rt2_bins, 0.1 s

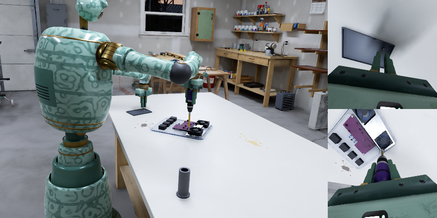R 423 -416 194, 1 0 -100, -7 -100 0, 32. L 570 76 38, 0 0 -100, 100 -7 0, 11. Base. Camera -716 -1223 557, 72 63 -28, 66 -75 4

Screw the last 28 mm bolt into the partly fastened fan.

0 128 128 128 128 128 128 255 128 128 124 128 128 126 229 128 128 128
